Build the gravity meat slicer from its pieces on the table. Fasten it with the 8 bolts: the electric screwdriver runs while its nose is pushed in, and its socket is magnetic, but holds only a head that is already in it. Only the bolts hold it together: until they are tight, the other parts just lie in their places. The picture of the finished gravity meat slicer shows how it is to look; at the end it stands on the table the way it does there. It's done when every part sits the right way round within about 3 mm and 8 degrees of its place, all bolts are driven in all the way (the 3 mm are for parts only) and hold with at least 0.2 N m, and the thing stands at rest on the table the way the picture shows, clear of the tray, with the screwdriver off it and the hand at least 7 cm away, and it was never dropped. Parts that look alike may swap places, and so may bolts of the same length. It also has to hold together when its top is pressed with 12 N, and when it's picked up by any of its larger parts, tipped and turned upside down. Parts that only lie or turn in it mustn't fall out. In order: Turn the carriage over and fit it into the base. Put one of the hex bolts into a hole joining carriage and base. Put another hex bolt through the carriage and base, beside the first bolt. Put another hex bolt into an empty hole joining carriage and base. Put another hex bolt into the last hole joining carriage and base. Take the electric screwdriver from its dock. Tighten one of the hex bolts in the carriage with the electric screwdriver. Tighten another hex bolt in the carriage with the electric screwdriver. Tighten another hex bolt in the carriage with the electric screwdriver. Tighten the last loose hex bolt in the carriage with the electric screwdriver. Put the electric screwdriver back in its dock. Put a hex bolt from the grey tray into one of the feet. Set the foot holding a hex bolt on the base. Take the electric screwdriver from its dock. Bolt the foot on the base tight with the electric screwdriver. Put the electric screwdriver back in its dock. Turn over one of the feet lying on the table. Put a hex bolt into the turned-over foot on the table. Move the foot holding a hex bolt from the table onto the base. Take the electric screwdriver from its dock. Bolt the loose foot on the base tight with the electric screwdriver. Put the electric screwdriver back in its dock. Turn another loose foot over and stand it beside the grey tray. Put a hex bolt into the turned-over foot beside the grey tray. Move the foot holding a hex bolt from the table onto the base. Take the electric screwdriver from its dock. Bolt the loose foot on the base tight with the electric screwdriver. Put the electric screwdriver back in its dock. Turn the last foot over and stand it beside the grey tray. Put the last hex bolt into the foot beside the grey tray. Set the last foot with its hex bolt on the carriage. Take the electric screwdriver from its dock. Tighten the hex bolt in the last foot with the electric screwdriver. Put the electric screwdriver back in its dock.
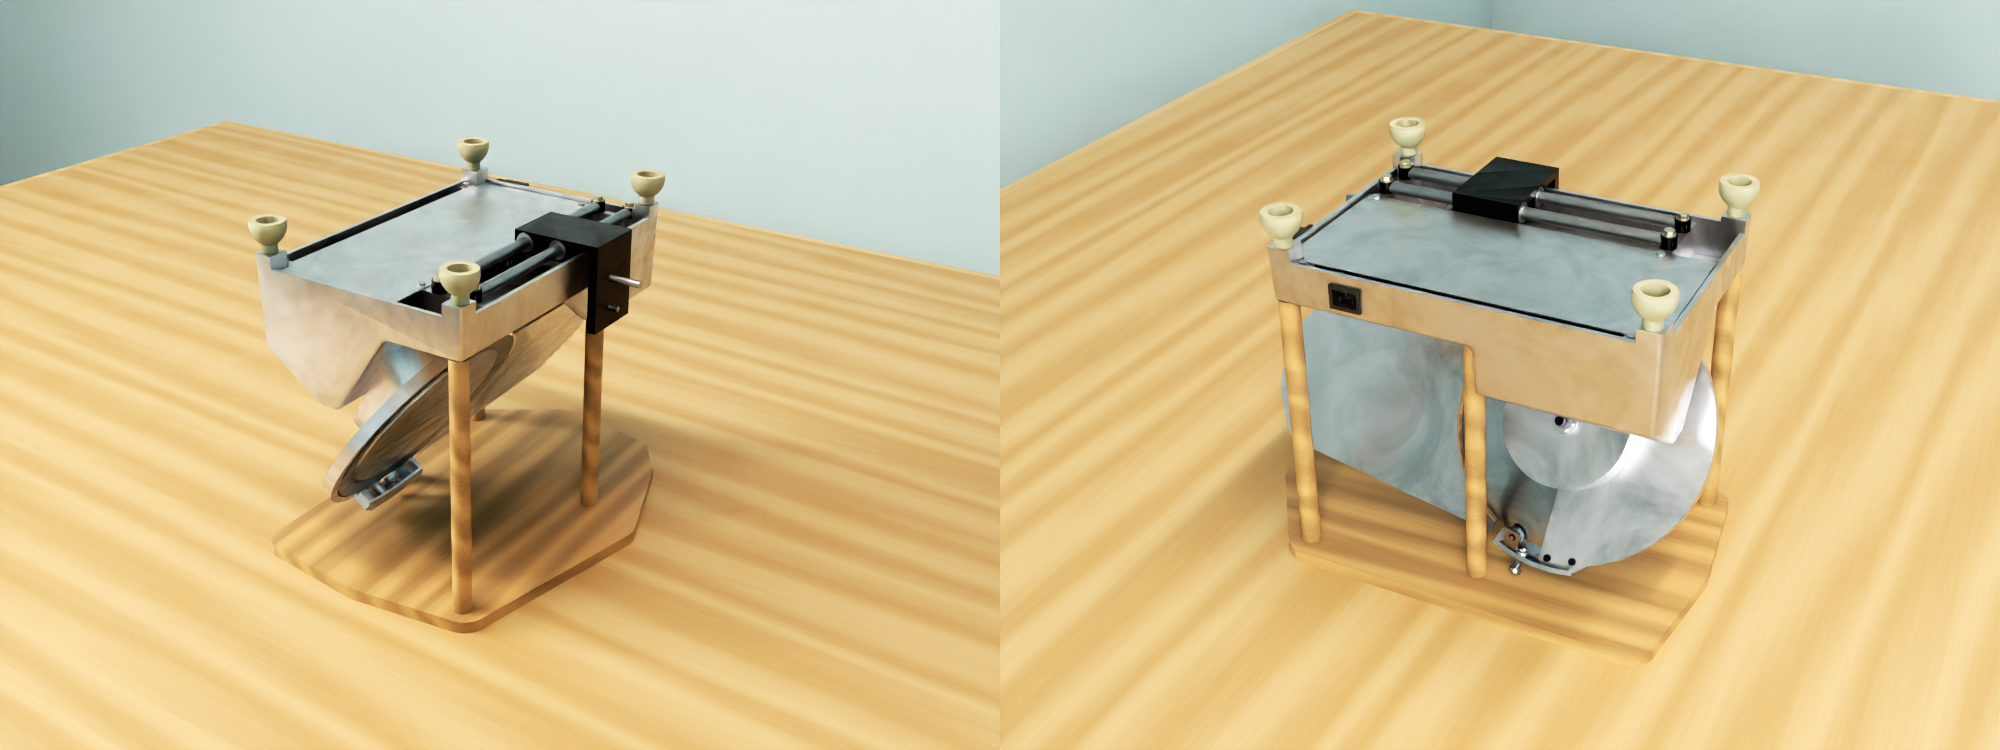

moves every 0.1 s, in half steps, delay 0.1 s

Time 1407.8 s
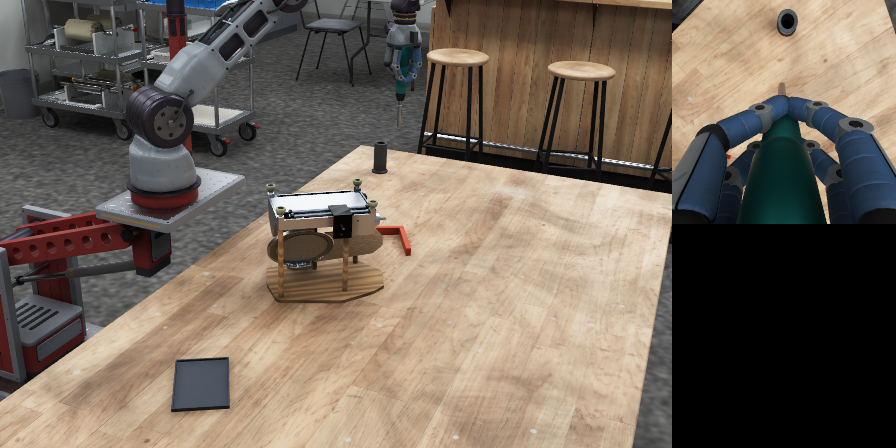C524 R546637804501600500587500549000t521497643i518508646m482504645r482494645e469570749

R466544580500520500500
R471538568500518500500
R476530554500514500500
R483518539502510500500
R490510523502506500500
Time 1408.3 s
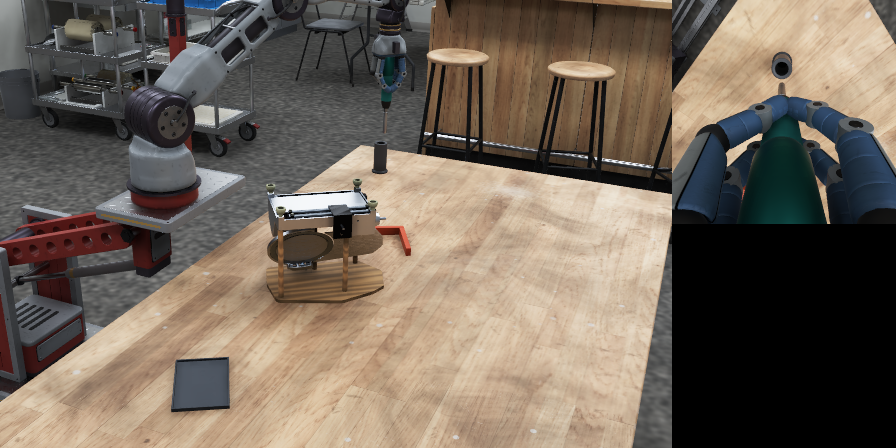C524 R539646820500600499593500536000t521497643i518508646m482504645r482494645e467576759

R495504510
hold
hold
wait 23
R500498502
R500504502
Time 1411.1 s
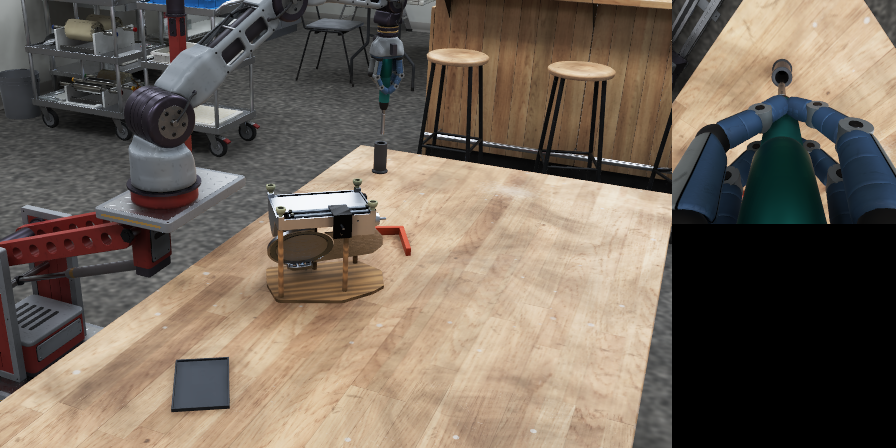C524 R539647821500600500593500535000t521497643i518508646m482504645r482494645e467576759

R498514504
R496526506500500498500
R495536508
R496546506500500498500
R498554504
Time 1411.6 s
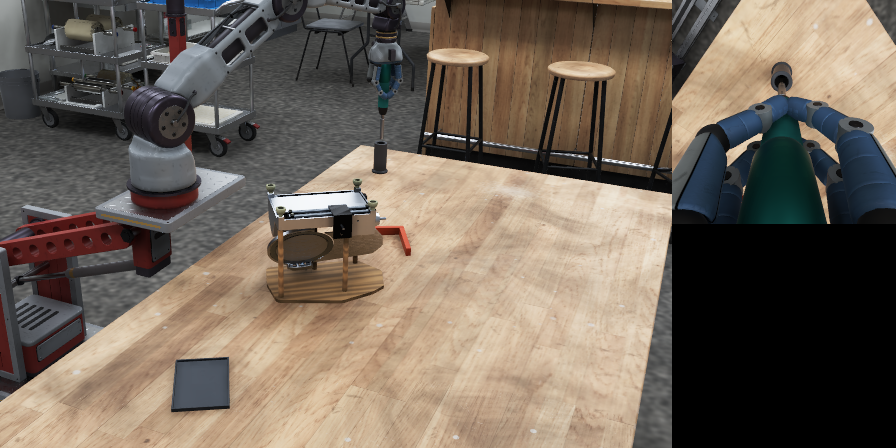C524 R538653822501600500593499536000t521497643i518508646m482504645r482494645e467577760

R498558502
R500558500
R500558498
R500552500
R500544500
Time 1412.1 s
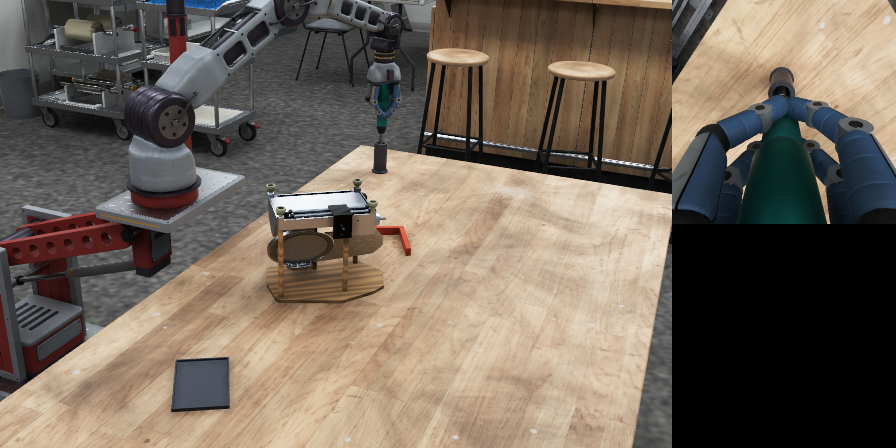C524 R538667822502600500593499536000t521497643i518508646m482504645r482494645e468580762

R500532500
R500518500
R500510500
R500504500
R500502500
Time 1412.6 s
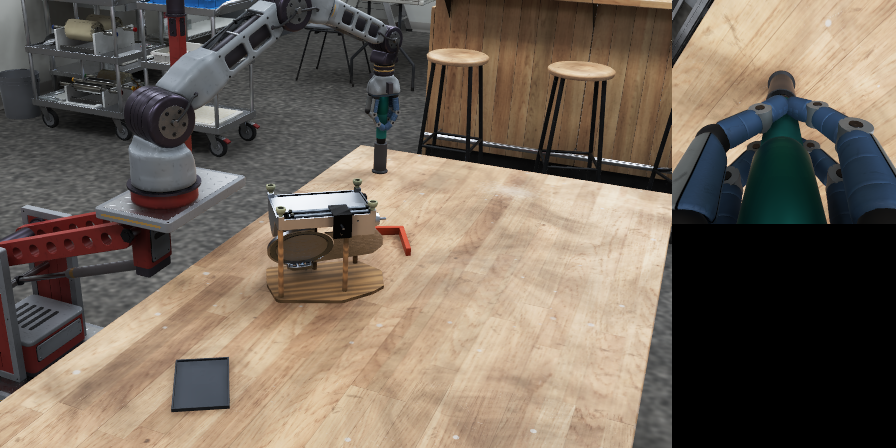C524 R538675822502600500593498536000t521497643i518508646m482504645r482494645e469583763

hold
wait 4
R500502500t498516490i500469480m500471480r500531480
Rt498502497i500485491m500487491r500515491
Rt499478503i500514500m500517501r500485500
Rt498462503i500533501m500536501r500465501
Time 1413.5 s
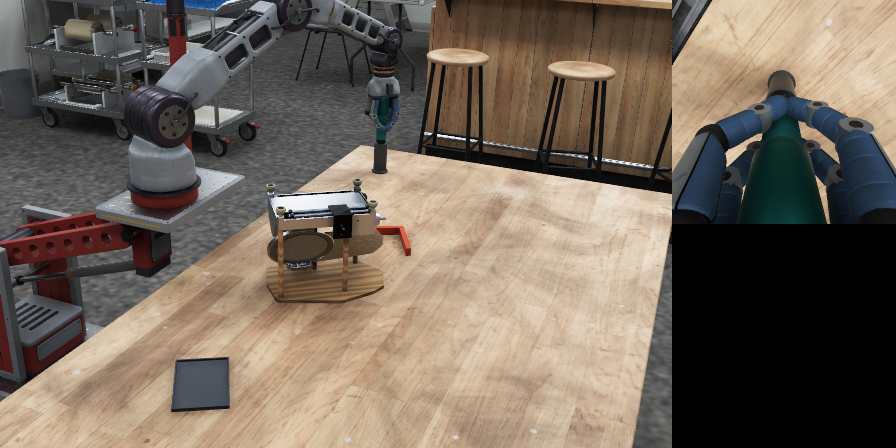C524 R538675822502600500593498536000t521496643i518508645m482505645r482494645e469583763

Rt499461503i500538501m500541501r500463501
Rt498471501m500530501r500464500
Rt499491500i500512500m500512500r500486500
Rt499499500r500497500
Rt500503500i500499500
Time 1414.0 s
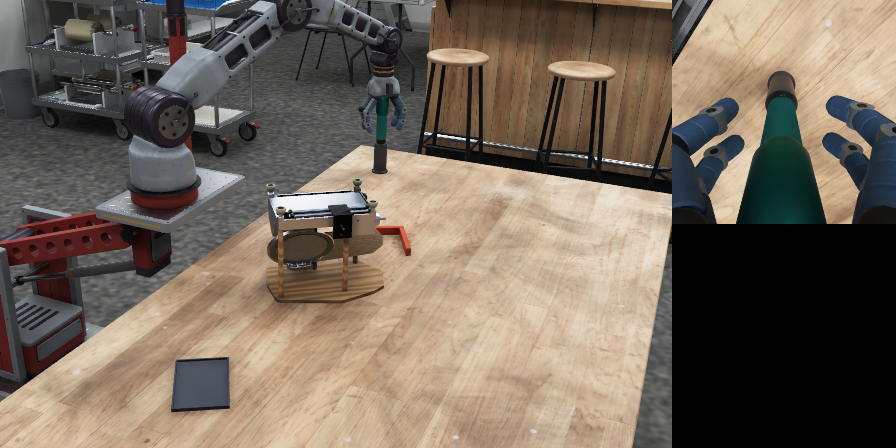C524 R538675822502600500593498536073t519455647i518544647m482544647r482454646e469583763

Rt500502500i500499500
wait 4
R500496500
R500490500t500499500
R500478500t500496500i500504500m500504500r500497500
R500464500t500493500i500507500m500507500r500493500
R500446500t500490500i500511500m500510500r500490500
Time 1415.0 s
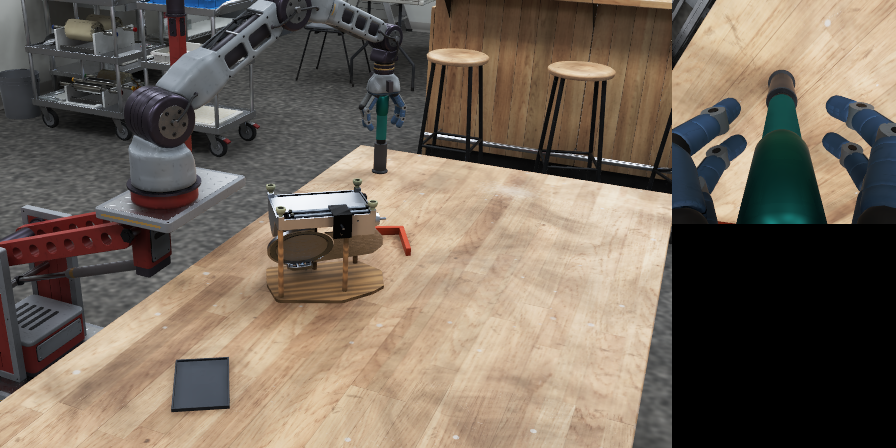C524 R538671822502600500593498536077t519453647i518546647m482546647r482454647e469582762

R500434500t500489500i500512500m500511500r500488500
R500424500m500509500
R500418500t500495500
R500416500
R500420500
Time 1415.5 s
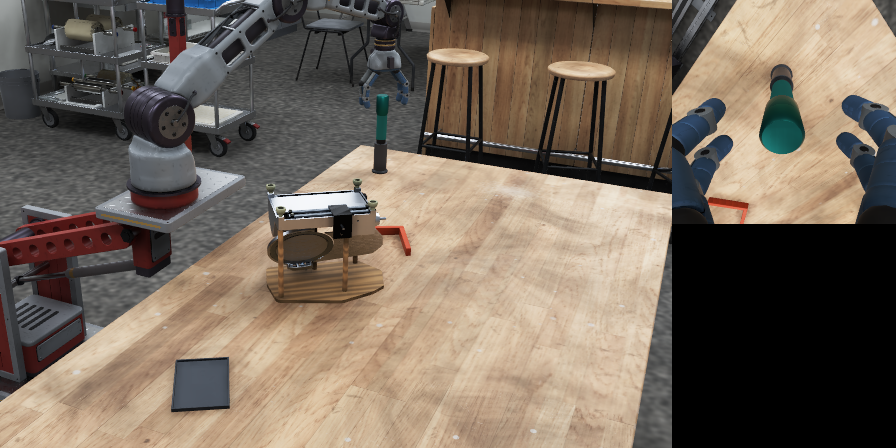C524 R538654822502600500593498536099t519442647i518557647m482557647r482443647e467577760

R500428500
R500440500
R500458500
R500472500
R500486500
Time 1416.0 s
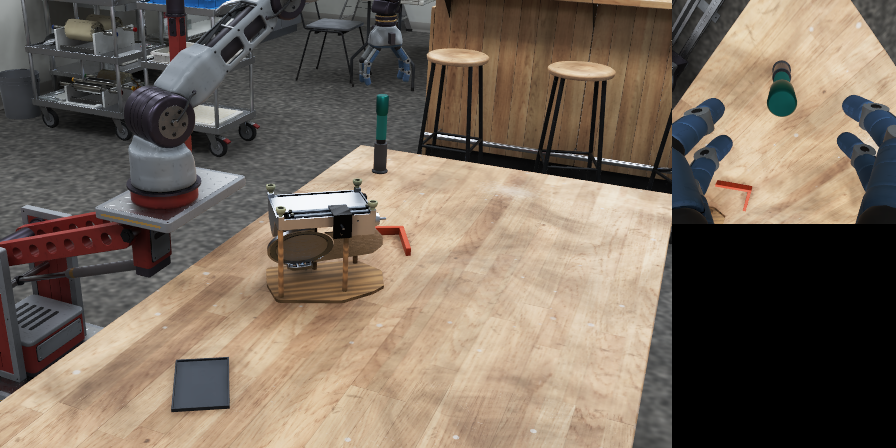C524 R538639822502600500593498535100t519442647i518558647m482558647r482442647e466575759

hold
hold
hold
hold
hold
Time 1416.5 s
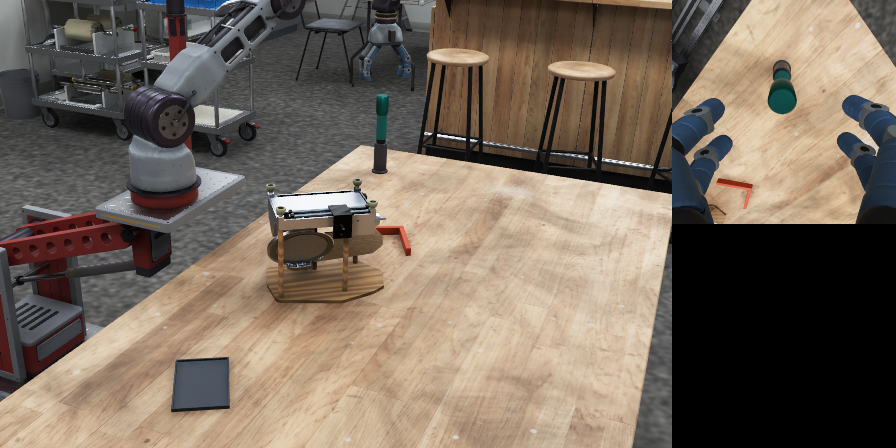C524 R537638822502600500593498535100t519442647i518558647m482558647r482442647e466575759

hold
hold
hold
hold
hold
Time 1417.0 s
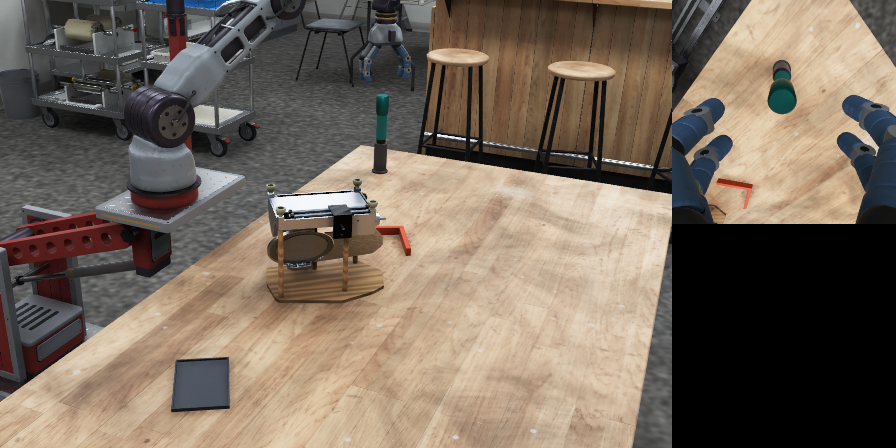C524 R538638822502600500593498535100t519442647i518558647m482558647r482442647e466575759

done
